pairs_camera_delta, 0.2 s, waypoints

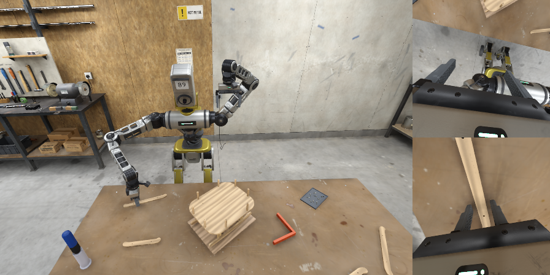R -416 389 1195, 4 86 50, 30 47 -83, 40. L 124 -181 1096, 3 86 51, -100 2 3, 110. Base. Camera 944, -4 -86 -51

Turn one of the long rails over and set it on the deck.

R: position x=+1 y=+3 z=+3 rotation rx=-0.1 ry=-0.1 rz=+0.0 | L: position x=+0 y=+0 z=+0 | base forward=+0 left=+0 turn_left=+0.0
